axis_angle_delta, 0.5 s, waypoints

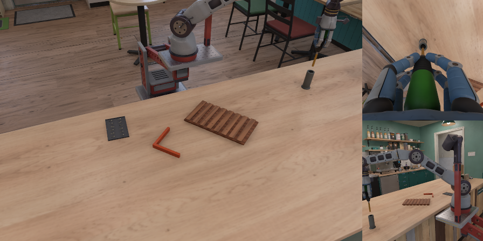R 772 543 262, -1 0 -100, 86 -51 -1, 10, tips 20 -12 146, 18 14 146, -18 14 145, -18 -13 146. Base. Camera 1755 -606 928, -70 28 -66, 38 93 0

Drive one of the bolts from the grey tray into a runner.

position: 0.0 0.0 0.3; gripper: 0.0; thumb: -0.1 1.5 -0.7; index: 0.0 -2.4 -1.1; middle: 0.0 -2.0 -1.0; ring: 0.0 2.3 -1.1
base: 0.0 -0.5 0.0
